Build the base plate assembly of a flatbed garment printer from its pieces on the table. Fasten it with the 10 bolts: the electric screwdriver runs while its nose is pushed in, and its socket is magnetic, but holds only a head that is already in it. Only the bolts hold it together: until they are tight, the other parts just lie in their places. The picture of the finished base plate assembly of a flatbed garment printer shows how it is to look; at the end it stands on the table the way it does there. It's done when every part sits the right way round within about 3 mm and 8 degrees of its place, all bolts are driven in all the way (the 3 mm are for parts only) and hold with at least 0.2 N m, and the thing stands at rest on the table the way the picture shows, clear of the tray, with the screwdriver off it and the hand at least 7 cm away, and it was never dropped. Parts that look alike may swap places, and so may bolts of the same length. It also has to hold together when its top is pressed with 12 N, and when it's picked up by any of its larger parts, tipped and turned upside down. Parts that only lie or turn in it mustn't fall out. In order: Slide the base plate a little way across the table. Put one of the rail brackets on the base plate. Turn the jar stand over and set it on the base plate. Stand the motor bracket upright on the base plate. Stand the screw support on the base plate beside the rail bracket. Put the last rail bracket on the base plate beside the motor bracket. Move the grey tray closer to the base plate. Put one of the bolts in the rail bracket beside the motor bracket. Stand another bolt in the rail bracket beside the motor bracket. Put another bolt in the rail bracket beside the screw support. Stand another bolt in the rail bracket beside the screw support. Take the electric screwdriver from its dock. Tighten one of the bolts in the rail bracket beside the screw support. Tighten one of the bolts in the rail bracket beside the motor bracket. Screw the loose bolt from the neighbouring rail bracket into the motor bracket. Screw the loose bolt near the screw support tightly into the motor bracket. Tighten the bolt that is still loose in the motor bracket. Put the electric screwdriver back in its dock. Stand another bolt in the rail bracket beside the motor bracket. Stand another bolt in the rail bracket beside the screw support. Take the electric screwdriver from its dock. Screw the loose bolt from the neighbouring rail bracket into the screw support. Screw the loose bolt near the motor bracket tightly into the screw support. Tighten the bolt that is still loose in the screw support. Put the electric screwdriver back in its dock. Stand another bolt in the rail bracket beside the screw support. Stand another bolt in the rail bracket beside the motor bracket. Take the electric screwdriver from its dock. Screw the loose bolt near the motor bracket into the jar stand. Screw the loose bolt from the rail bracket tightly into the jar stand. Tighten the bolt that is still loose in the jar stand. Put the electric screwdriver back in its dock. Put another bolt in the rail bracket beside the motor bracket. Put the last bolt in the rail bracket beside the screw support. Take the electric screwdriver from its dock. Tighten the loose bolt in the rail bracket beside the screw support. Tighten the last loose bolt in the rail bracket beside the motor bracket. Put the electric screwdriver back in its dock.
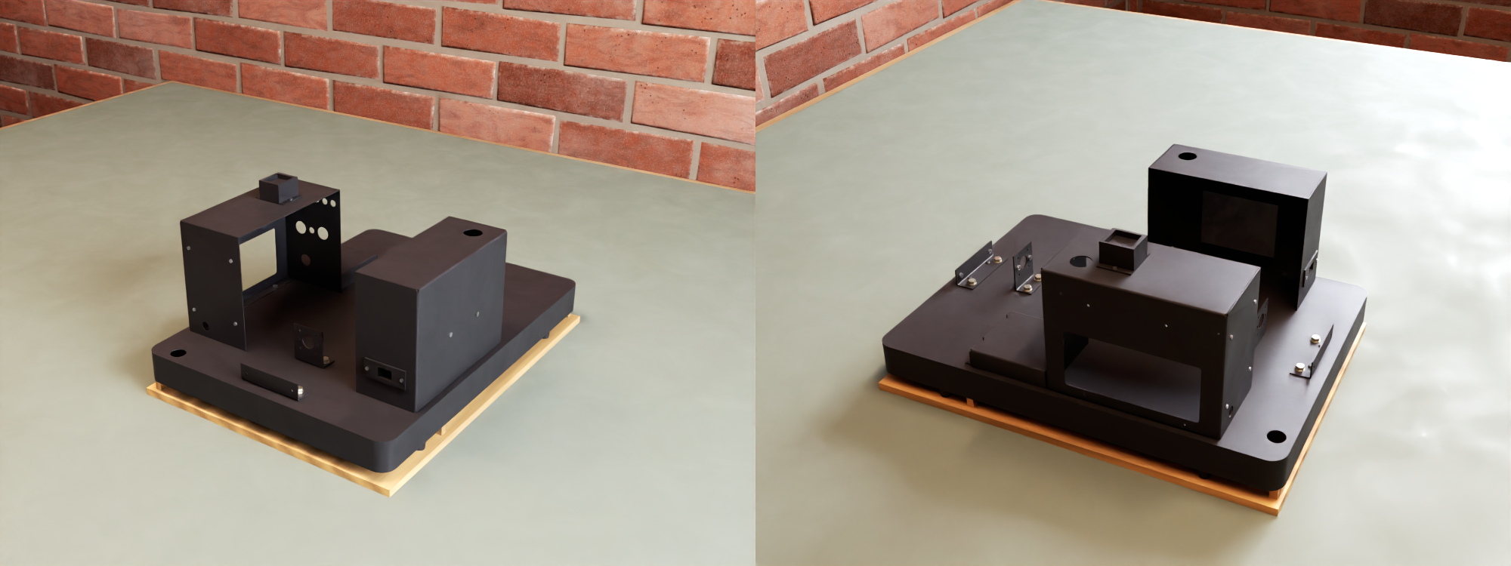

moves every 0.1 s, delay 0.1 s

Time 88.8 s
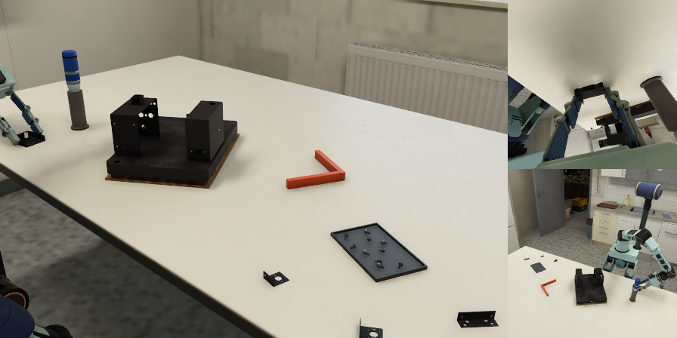C525 R359622567559571462555500584055e365512552

hold
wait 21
R500498500
R501495500
R501491500
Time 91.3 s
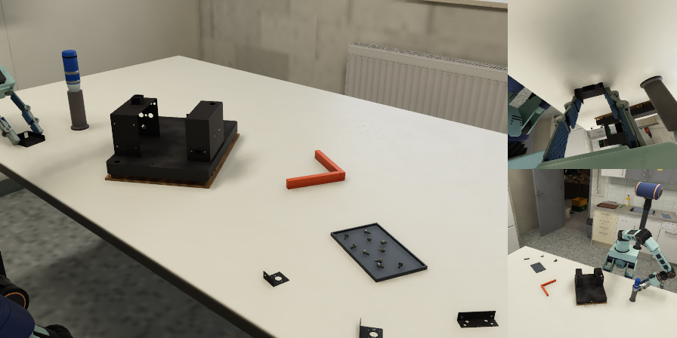C525 R359621567559571462555500584055e366511552

R500486500
R500483500502499503500e508486491
R500483500503499506500
R501486500505498509500
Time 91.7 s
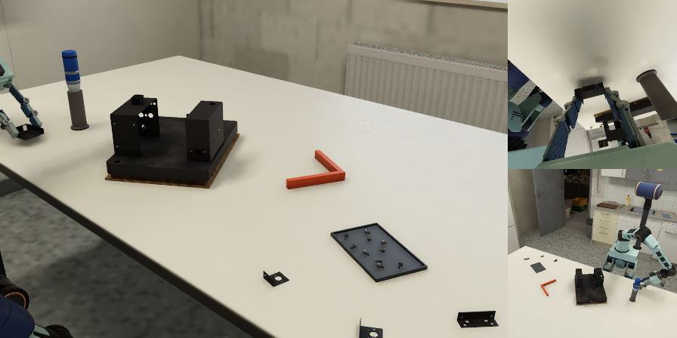C525 R359615567557574464553500584055e369504548

R501490500508497512500
R501493499510496516500
R501495498510496518500
R502496498510496520500e536475463
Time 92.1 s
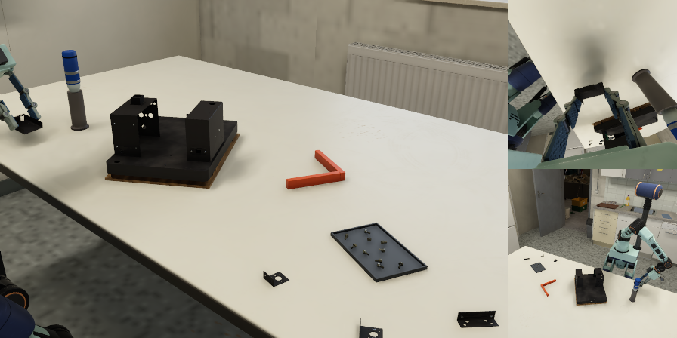C525 R359611567543587477549499587055e380491535

R503497498510495520500
R503497499509495520500
R502497500509495520500
R503498500509496520500
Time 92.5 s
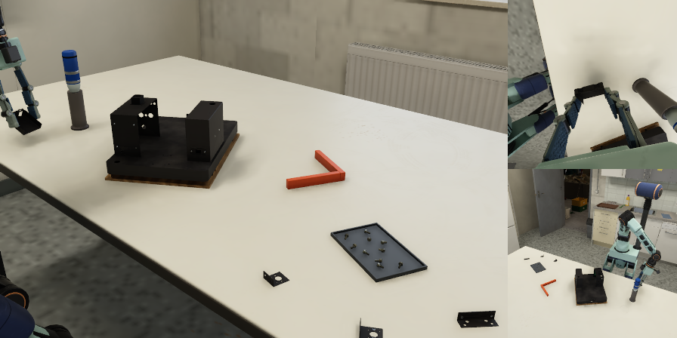C525 R360609567512599495541500591055e395484518

R503498499508496520500e543507460
R503498499508495520500
R504499499508495521500
R504499499507495521500
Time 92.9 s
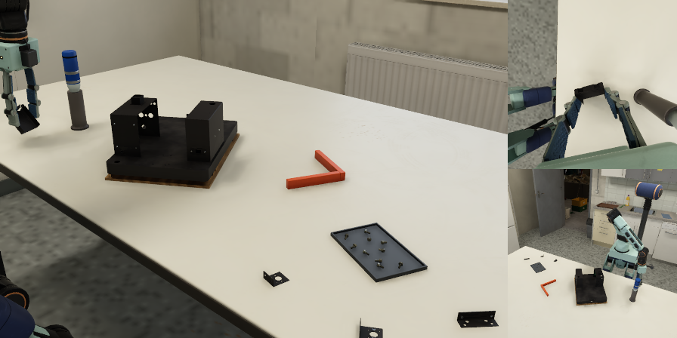C525 R361609566486599506536500593055e414490501

R504500499507495521500
R504500499507496521500
R504499500507496521500
R503501500506496520500
